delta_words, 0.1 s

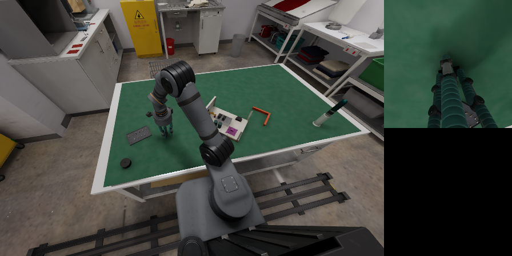R -163 699 476, 0 100 -1, 45 -1 -89, 35. Base. Camera 722, 0 80 60, 100 0 0

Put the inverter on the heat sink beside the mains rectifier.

R up 5 close 6 B500500500
